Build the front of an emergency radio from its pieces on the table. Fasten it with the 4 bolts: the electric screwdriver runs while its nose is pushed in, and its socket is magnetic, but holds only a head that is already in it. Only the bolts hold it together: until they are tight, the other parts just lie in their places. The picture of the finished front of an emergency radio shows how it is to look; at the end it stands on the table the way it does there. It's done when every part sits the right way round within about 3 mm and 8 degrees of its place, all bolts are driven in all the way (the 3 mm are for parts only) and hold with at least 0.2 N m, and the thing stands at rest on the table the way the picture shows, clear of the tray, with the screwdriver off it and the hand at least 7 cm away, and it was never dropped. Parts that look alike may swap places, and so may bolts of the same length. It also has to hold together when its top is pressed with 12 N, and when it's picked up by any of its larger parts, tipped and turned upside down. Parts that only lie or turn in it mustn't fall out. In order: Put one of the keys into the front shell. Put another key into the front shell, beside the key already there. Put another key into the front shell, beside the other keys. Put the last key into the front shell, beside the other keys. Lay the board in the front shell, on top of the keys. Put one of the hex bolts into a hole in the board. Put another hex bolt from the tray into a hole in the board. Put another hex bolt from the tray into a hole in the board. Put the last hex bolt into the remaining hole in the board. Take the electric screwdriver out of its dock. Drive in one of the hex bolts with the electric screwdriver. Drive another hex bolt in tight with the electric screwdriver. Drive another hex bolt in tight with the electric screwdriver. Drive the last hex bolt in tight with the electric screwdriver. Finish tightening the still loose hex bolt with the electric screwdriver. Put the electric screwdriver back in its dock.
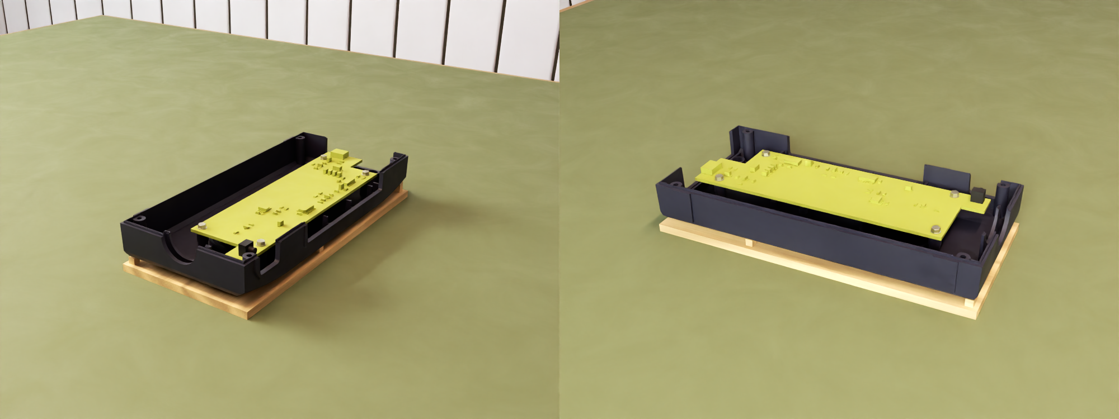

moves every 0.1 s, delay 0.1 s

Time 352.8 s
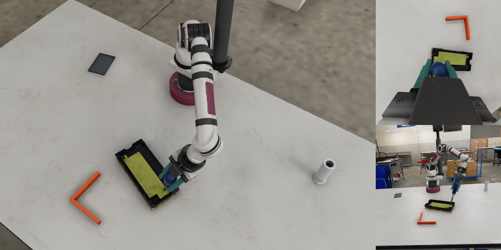C556 R481726351453588502446469578034

R506499492503500504500
R502495497
R499492501498499499500
R497490504497500497500
R495488507495500496500
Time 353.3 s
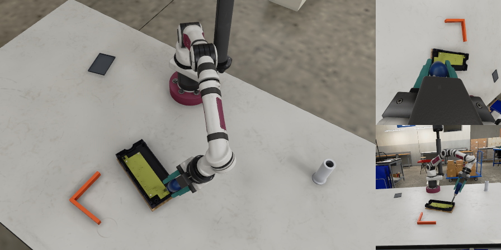C556 R483725347448585506447462576034

R493487510494500495500
R490490514495500496500
R487495519496501497500
R481497527496501497500
R476496535495500496500
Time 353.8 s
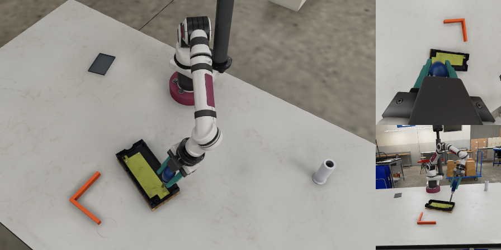C556 R478720354454589497445474579034

R474496540495500495500
R473496541495501495500
R472497541494501496500
R472497540494501496500
R473497538495501496500
